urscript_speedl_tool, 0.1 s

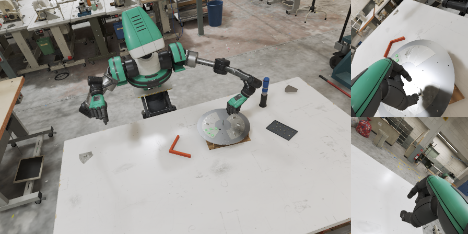R -450 767 901, 10 91 -40, 19 -41 -89, 18, tips 15 24 125, 15 70 125, 6 44 74, -10 40 66, -21 39 59. L 224 966 1098, -3 100 -1, 97 3 24, 18, tips 15 -24 125, 15 -70 126, 6 -43 74, -10 -40 66, -21 -39 59. Base. Camera 1064, -8 66 75, 99 13 0

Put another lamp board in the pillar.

speedl(in_tool([-0.153, -0.073, 0.086, 0.21, -0.34, 0.92]), a=5) # right
rq_move(206) # right
set_thumb([0.000, 0.000, 0.000]) # right
set_index([0.000, 0.000, 0.000]) # right
set_middle([0.000, 0.000, 0.000]) # right
set_ring([0.000, 0.000, 0.000]) # right
set_little([0.000, 0.000, 0.000]) # right
speedl(in_tool([0.026, -0.062, -0.086, 0.24, -0.11, -0.80]), a=5) # left
rq_move(206) # left
set_thumb([0.000, 0.000, 0.000]) # left
set_index([0.000, 0.000, 0.000]) # left
set_middle([0.000, 0.000, 0.000]) # left
set_ring([0.000, 0.000, 0.000]) # left
set_little([0.000, 0.000, 0.000]) # left
set_base([0.000, 0.000, 0.00])
